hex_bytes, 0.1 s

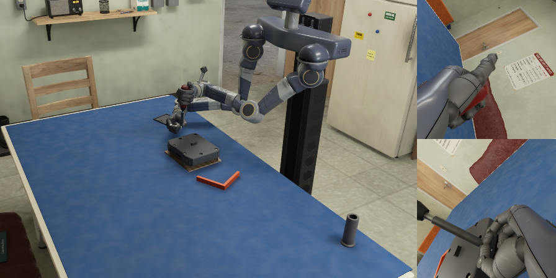R -108 889 1853, 54 9 -84, -84 6 -53, 0, tips 18 39 106, 19 52 108, 7 45 62, -10 43 56, -22 42 51. L -138 677 1791, -86 -26 -43, -43 -7 90, 0, tips 69 -94 79, 21 -46 89, 5 -35 79, -11 -29 65, -27 -39 72. Base. Camera 1728, 1 45 89, 100 -2 0

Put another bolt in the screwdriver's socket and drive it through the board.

800800800800800800FFF8037ED8017F581C801800800800800800800800800800800800800800800800FF7800800800800800800800800800800800800800800800800800800
